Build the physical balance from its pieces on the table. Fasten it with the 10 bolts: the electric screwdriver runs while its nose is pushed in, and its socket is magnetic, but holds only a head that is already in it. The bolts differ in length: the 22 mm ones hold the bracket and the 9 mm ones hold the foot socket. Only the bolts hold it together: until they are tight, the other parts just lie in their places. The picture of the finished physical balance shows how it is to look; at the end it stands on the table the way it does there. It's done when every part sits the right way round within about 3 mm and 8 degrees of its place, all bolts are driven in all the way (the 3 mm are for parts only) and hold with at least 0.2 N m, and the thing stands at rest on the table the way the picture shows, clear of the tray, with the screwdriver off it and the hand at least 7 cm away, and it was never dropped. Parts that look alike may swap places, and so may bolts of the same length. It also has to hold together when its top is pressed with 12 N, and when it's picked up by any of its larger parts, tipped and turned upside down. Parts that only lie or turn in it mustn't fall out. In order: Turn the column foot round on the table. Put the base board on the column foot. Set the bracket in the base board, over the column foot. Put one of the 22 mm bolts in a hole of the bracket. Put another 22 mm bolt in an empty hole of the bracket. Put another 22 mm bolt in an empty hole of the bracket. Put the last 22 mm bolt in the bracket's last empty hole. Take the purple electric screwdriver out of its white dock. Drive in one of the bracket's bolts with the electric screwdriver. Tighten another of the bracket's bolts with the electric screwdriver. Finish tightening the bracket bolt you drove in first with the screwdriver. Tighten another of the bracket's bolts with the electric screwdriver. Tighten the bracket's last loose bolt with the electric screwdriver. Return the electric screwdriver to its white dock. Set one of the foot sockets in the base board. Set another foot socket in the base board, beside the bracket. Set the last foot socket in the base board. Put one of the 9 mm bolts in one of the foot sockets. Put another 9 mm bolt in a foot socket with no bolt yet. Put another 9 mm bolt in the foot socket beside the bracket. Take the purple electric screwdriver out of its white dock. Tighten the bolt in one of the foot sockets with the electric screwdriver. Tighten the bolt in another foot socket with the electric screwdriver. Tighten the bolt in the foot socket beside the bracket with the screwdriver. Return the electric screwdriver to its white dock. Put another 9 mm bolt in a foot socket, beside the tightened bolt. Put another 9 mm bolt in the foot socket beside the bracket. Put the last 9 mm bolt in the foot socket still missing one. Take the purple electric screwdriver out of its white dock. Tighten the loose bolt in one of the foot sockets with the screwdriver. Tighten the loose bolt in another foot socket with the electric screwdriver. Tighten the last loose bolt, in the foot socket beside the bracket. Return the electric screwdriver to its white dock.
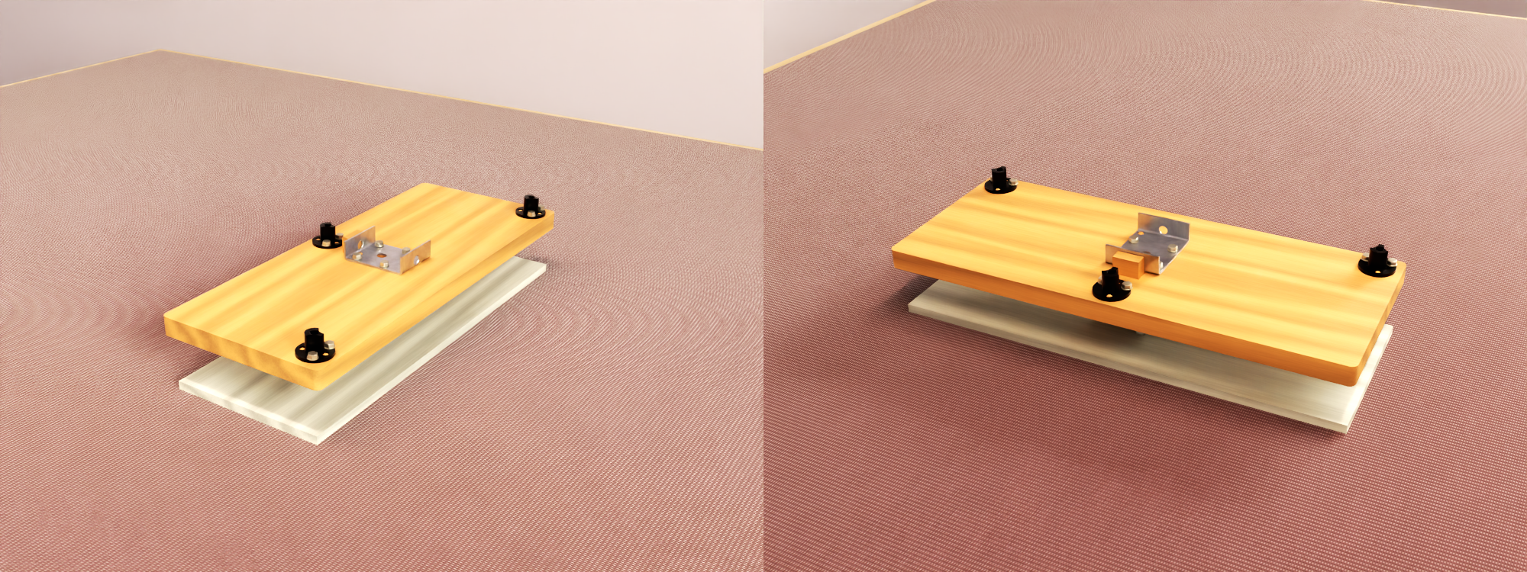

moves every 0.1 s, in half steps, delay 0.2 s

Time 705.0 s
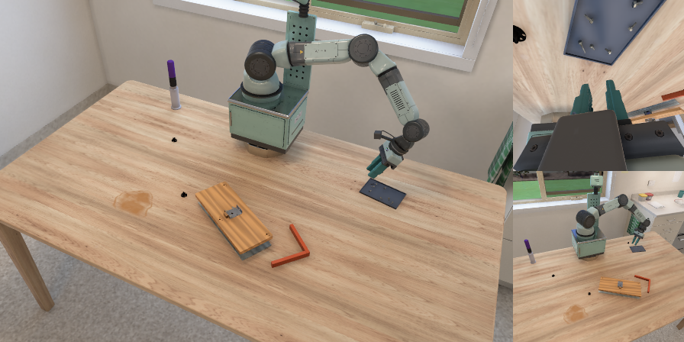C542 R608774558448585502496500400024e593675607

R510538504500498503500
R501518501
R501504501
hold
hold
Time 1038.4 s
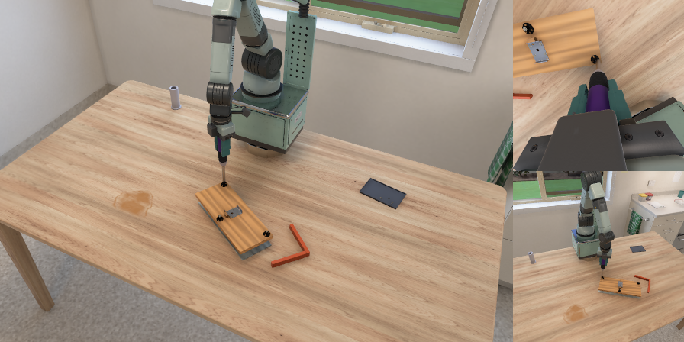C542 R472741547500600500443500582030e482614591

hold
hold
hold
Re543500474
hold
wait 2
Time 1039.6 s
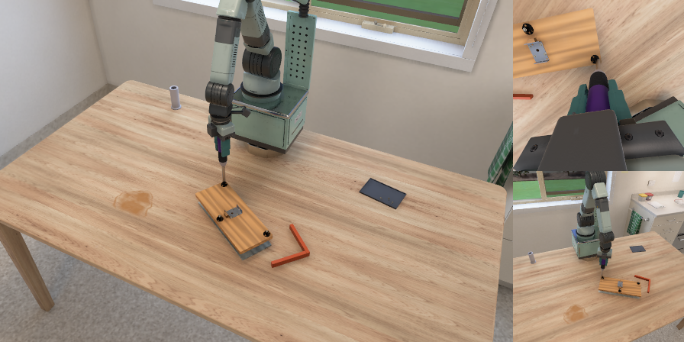C542 R472741547500600500444500583030e487614589

R486500509492500490500
R478502515488500484500
R473506518486500479500
R467510521485502475500
R468512520483500474500
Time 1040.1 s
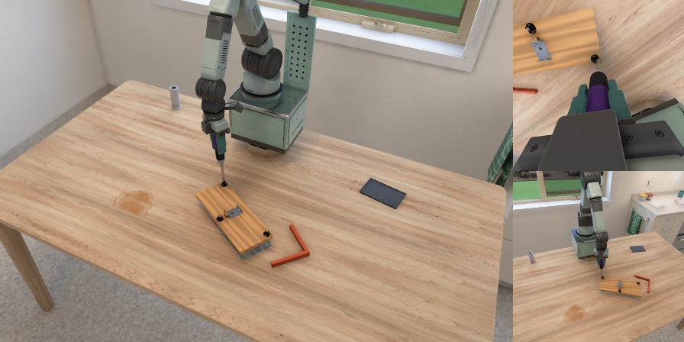C542 R468740550510599494445511583030e482613593

R468512520485500475500
R473512518485500478500
R477512517486500479500
R482510511489500485500
R489504506494500492500
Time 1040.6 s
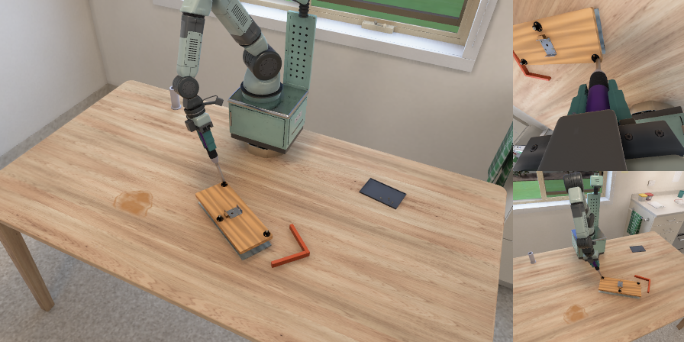C542 R460743555532592480450535579030e462618604

R494496503496500496500
R496490502499500499500
R496486502
R496484502
R496486502
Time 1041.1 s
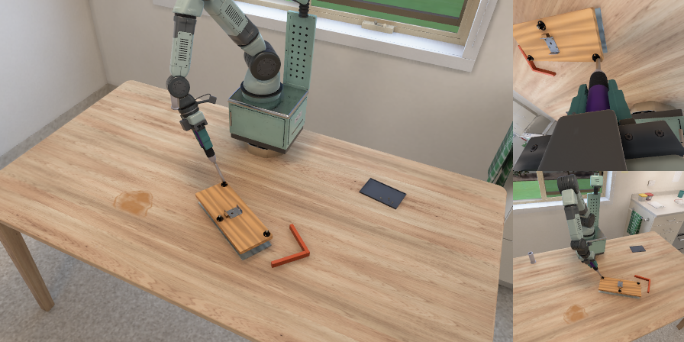C542 R458742556538589476453541578030e455621609

R499492501
hold
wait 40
R501494499
R504482493
R512472481501498501500
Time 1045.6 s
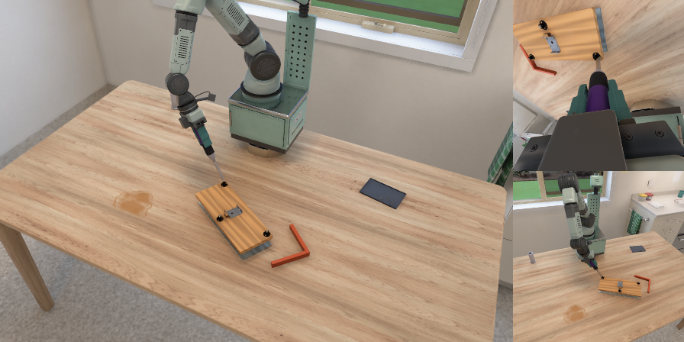C542 R458740556538589476453541578030e457619610

R527468462503498506500
R540470444506496508500
R547474434506496511500
R549478428506496511500
R552482428506496511500
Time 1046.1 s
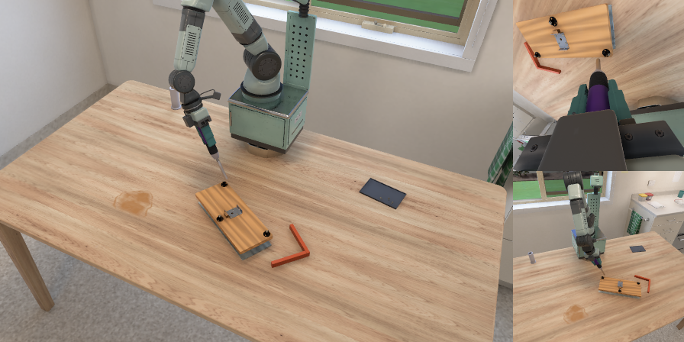C542 R463734549535591479450537578030e465616606

R551486430506496511500
R553488427506496511500
R550490427506496511500
R553492424505494513500
R555494422505494513500
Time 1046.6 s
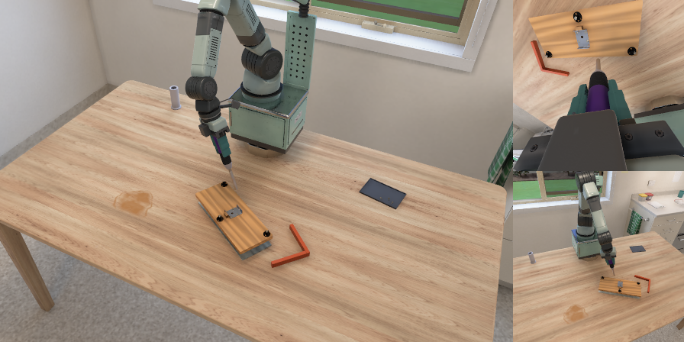C542 R476730531526596486444527578030e475615594

R555494428505496513500
R555494431505496513500
R555496431505494513500
R556500429506494514500
R556502429505494513500
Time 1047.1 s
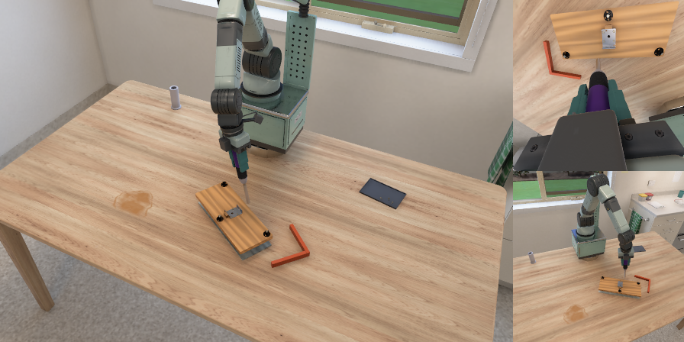C542 R490729512515599492438516577030e486619579

R556504429505494513500
R552508434505494513500
R552512440503494511500
R535518456502496507500
R523520472502498504500
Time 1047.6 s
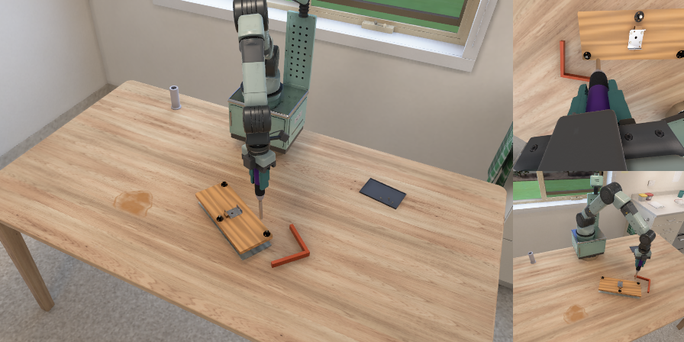C542 R505730493504600498432504573030e497629564

R509518490
R503514497
hold
hold
R500498500
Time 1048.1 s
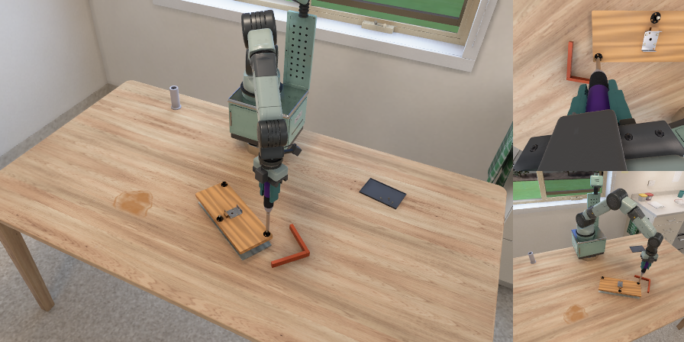C542 R511735487500600500431500572030e502635557

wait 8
R500500500
hold
R499502501
R499504501
R500506500
R500508500
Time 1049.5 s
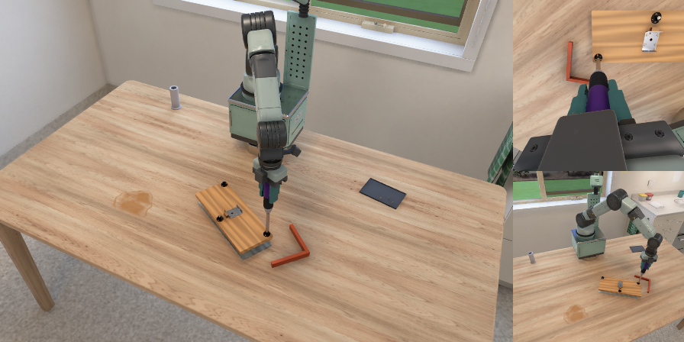C542 R510736487500600500431500572030e502636557

R500508500
R500512500
hold
hold
R501502501
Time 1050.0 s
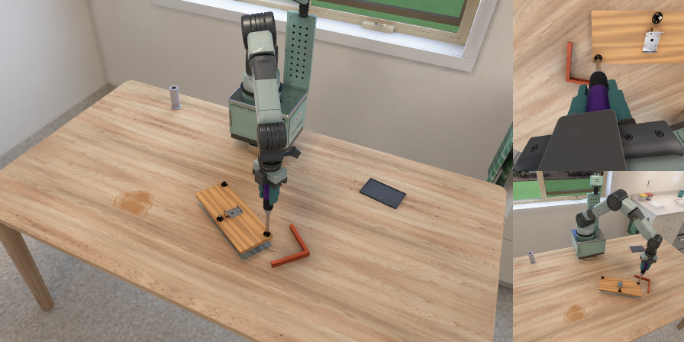C542 R510737487500600500431500572030e502636556

R500498503
hold
R500500500
hold
hold
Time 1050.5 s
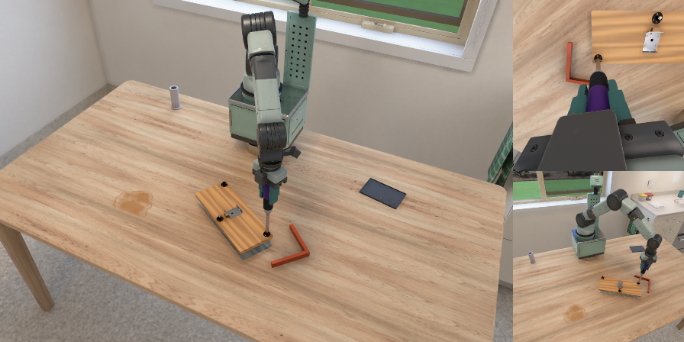C542 R510737487500600499431500572030e502636557

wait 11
R500496500
R499490501
R500484500
R500482500
R500484500
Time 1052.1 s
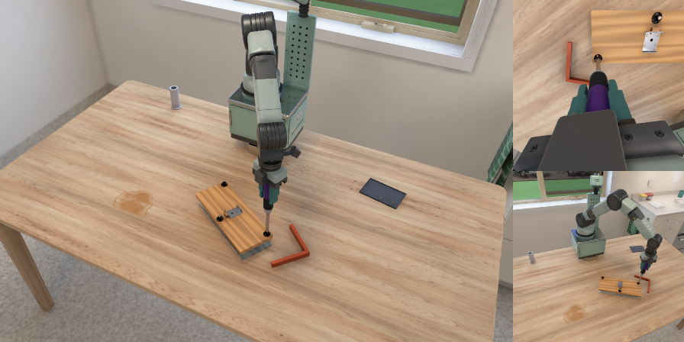C542 R510737487500600500431500572030e502636557

R500488500
R500490503
R499492507
R498498511
R499506513e492496503
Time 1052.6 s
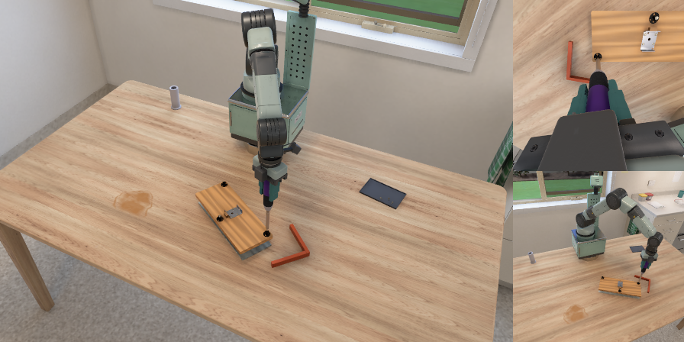C542 R510733487500600500431500572030e502634558

R500512508
R499516501
R500516500
R500512500
R500504500
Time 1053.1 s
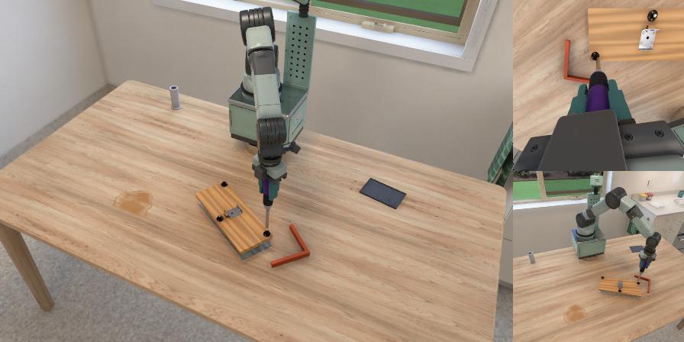C542 R510735489500600500431500572030e501634559

hold
hold
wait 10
R501500499
R501502499
R500504500
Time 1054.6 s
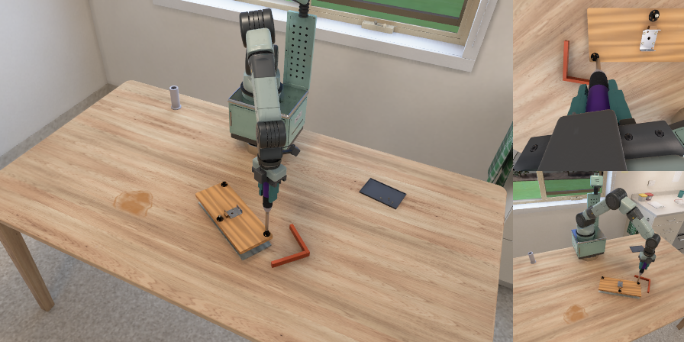C542 R510737489500600500431500572030e501635558

R499504501
R499506501
R500506500
R500504500
R500498500
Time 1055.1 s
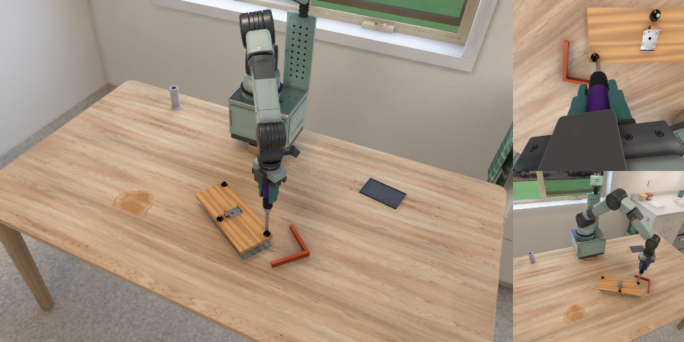C542 R510739489500600500431500572030e501635557

hold
hold
hold
hold
hold
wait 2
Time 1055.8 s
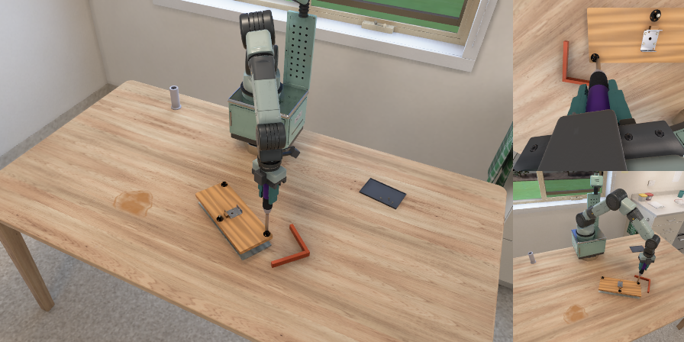C542 R510739489500600500431500572030e501636557

hold
hold
hold
R500496500
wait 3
R501500499
R501502499
R500502500
hold
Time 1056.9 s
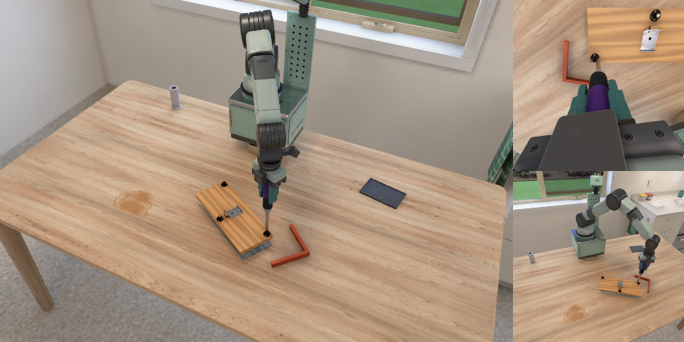C542 R510739489500600500431500572030e501635557

hold
R500502500
hold
hold
R500498500
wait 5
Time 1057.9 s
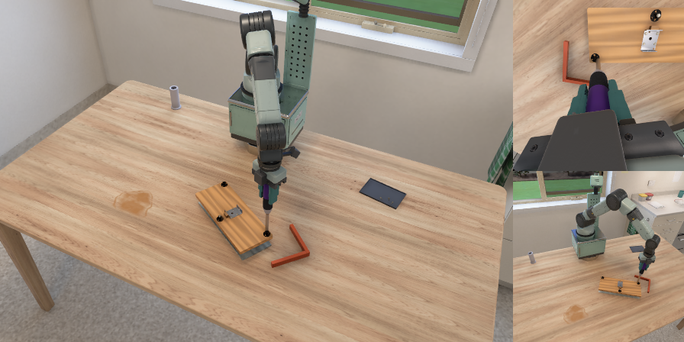C542 R510739489500600500431500572030e501636557

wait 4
R500496500
hold
hold
hold
R499502501
hold
hold
R500500500
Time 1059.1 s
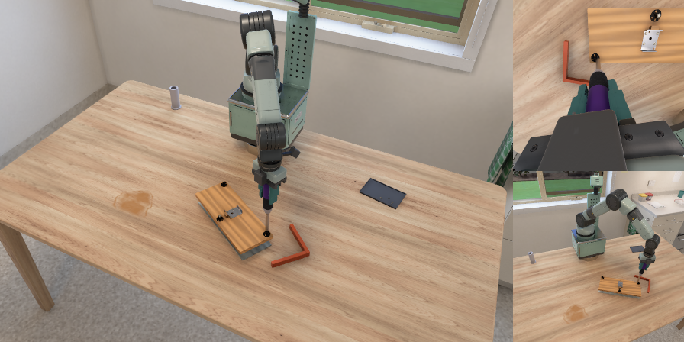C542 R510739489500600500431500572030e501636557

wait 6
R500506500
R500510500
R500512500
R500510500
R500510500
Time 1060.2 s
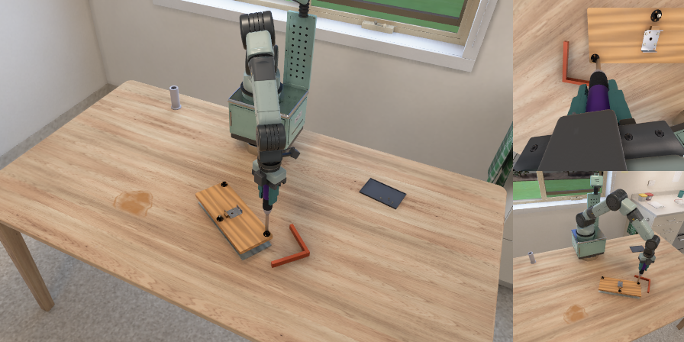C542 R510740489500600500431500572030e501636557

R500512500
hold
hold
R499508501
hold
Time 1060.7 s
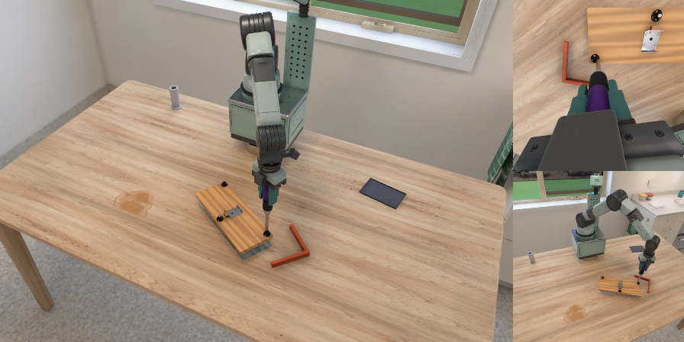C542 R510740489500600500431500572030e501636556

hold
R500510500
hold
hold
hold
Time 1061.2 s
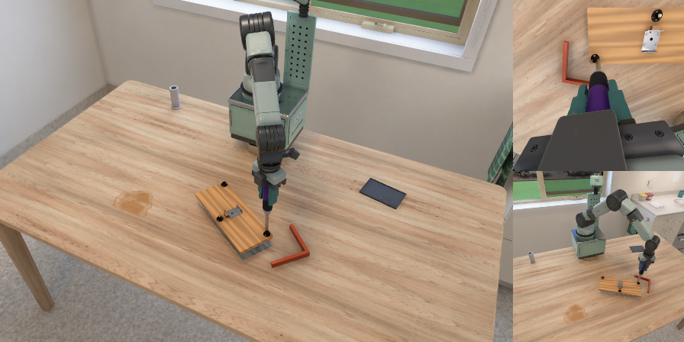C542 R510740489500600500431500572030e501636557

hold
hold
hold
R499510501
hold
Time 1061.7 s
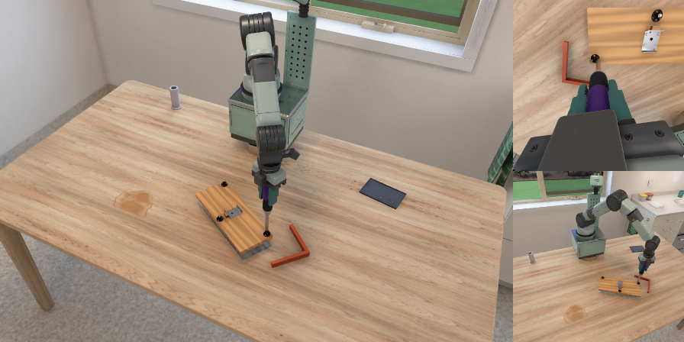C542 R510740489500600500431500572030e501636556

hold
hold
R500508500
hold
R500510500
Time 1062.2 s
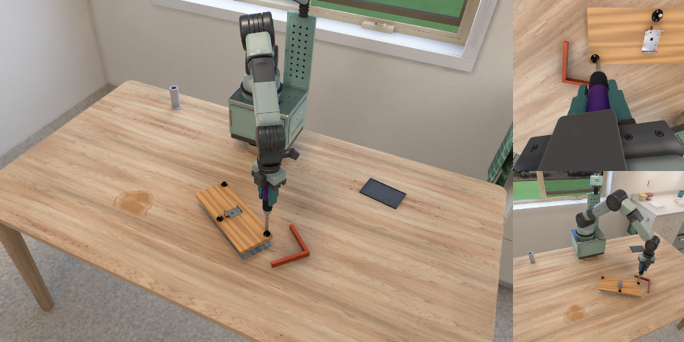C542 R510741489500600500431500572030e501636556

hold
hold
hold
hold
hold
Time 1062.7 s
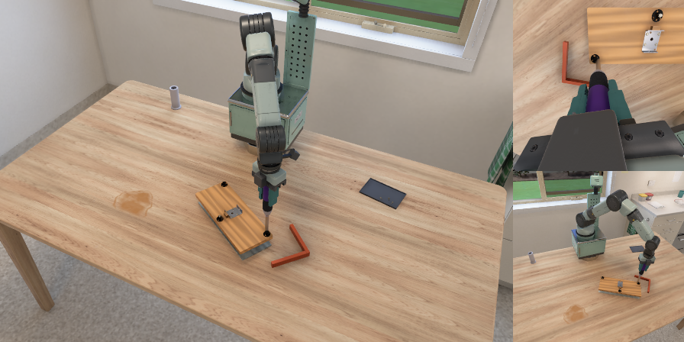C542 R510741489500600500431500572030e501637556

hold
hold
hold
hold
R499510501
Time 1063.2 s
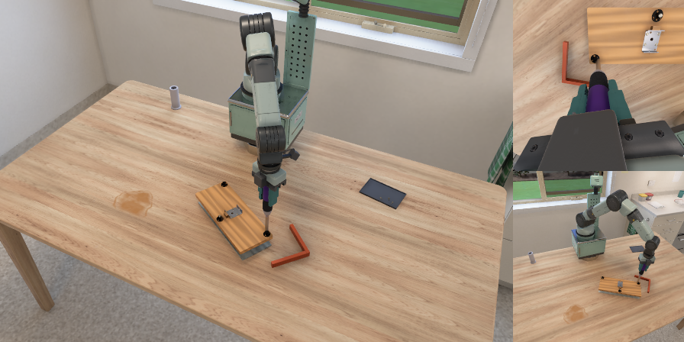C542 R510741489500600500431500572030e501637556

hold
hold
hold
hold
hold
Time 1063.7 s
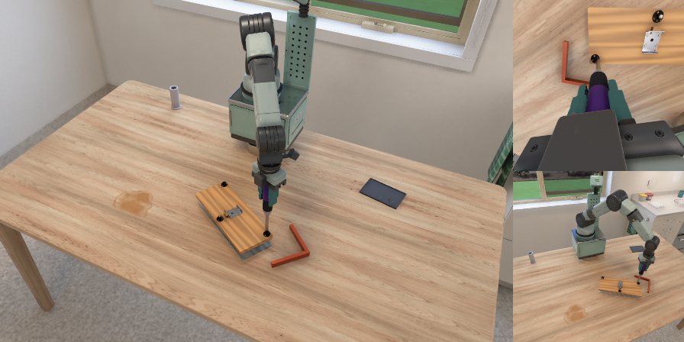C542 R510741489500600500430500572030e501637556

Re547500499
hold
hold
R500508500
hold
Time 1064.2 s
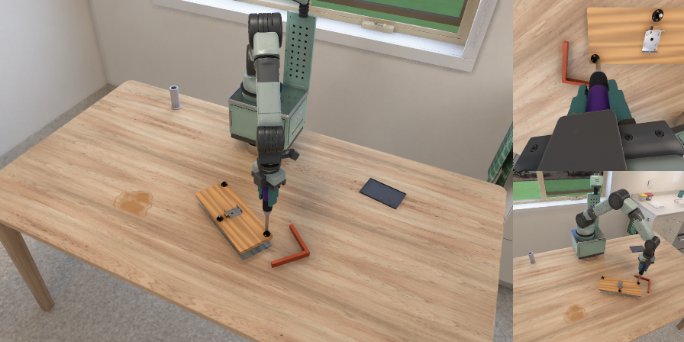C542 R510741489500600500431500572030e506636557

hold
R500506500
R499502501
R494500503497500497500
R489500509494500492500
R481502512489500485500
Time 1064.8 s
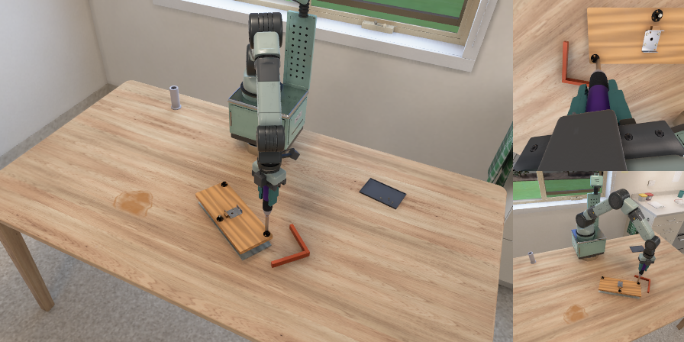C542 R510740489500600500431500572030e506636557

R474504517486500479500
R470508518485500475500
R468508520485500475500
R468510520485500475500
R470512518485500475500
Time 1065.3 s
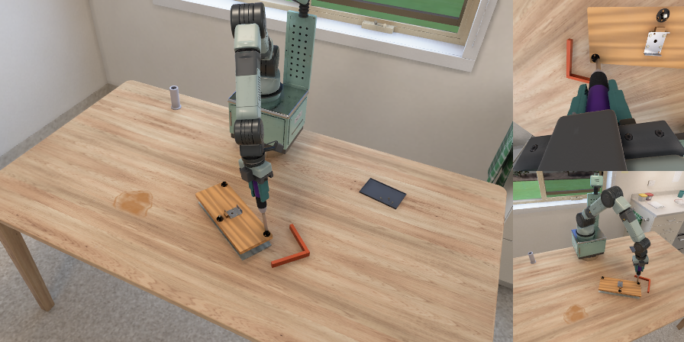C542 R504741493517598489433520571030e494631562

R474512517486500479500
R479510514488500484500
R485506511492500488500
R490500505495502493500
R496492502499500499500
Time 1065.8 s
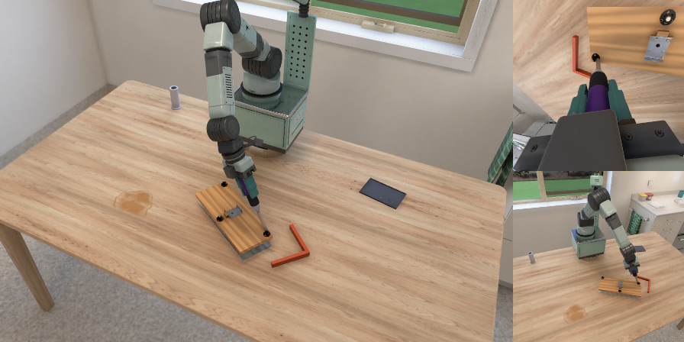C542 R497743498536590477439542567030e474632568

R496486502
R494484503
R494484503
hold
hold
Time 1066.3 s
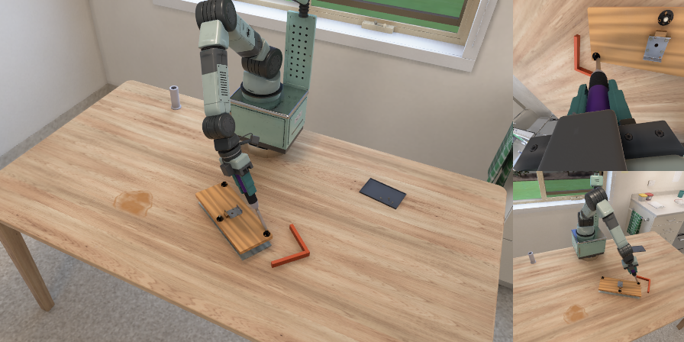C542 R495741498538589476439544567030e470632571

R500498500
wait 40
R499488501500502500500
R493474502503502503500
R478466507508506510500
R464464510512510516500
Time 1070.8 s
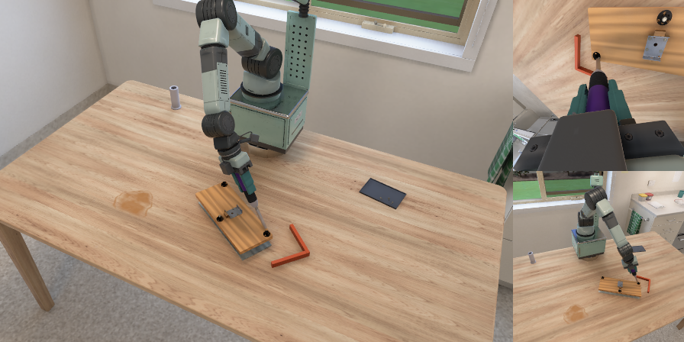C542 R495740499538589476440543567030e471631572

R455468513515512522500
R450474514517512523500
R447482511518512525500
R447490508519512523500
R448498507519512523500
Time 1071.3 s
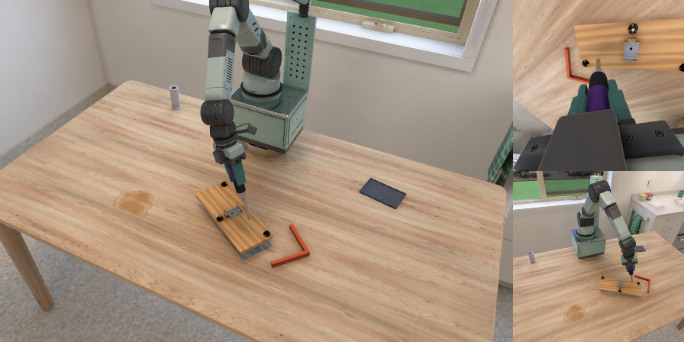C542 R486732501522596483440527576030e481624574

R448504507518512522500
R459512506514508518500
R473518503509506511500
R487520499
R496516499501500501500
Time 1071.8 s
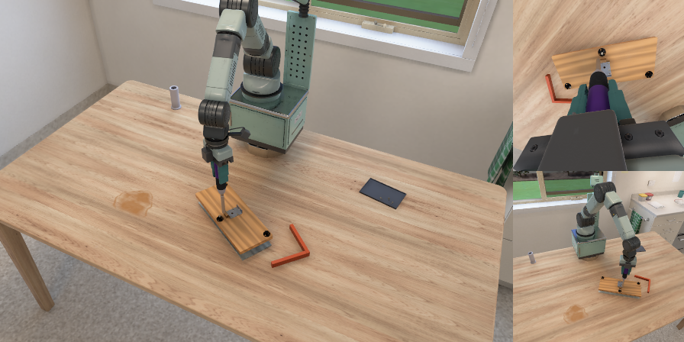C542 R473732503502600498446503584030e487626569

R500510500
hold
hold
hold
hold
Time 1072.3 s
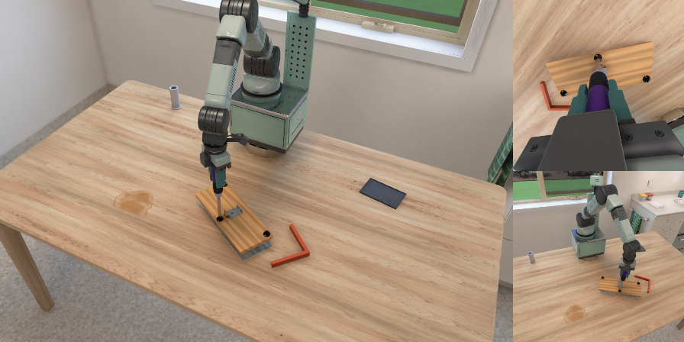C542 R471736503500600500446500584030e487628567

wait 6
R500500500
R500502500
R500506500
R500506500
R500506500
R500508500
hold
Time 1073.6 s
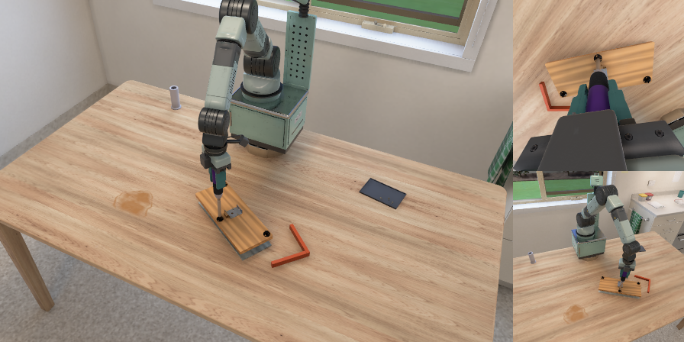C542 R471737503500600500446500584030e487629566

R500506500
R500502500
R500500500
R500498500
hold
hold
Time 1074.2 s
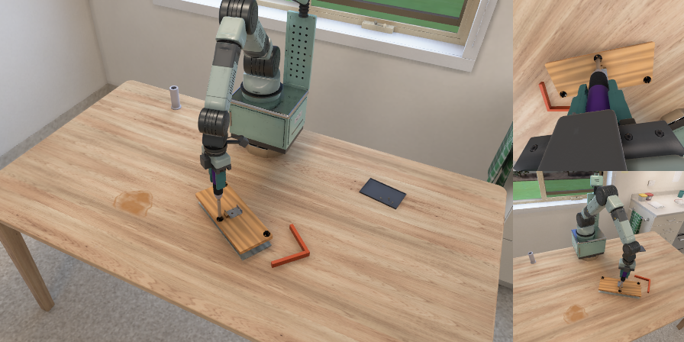C542 R471737503500600500446500584030e487629566

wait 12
R500496500
R500492500
R500486500
R500484500
R500484500
R500486500
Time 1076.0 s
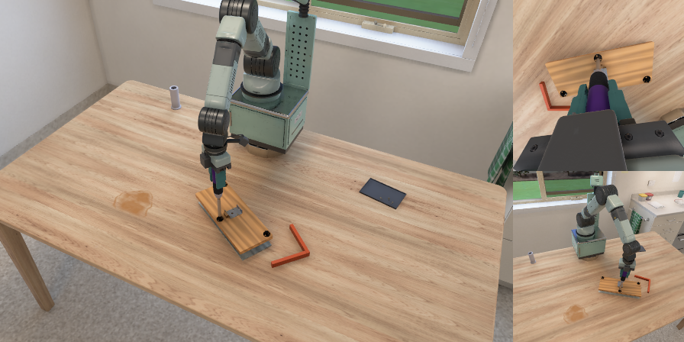C542 R471736503500600500446500584030e487628567

R500490503
R499494507
R499498510
R501502511
R500508508
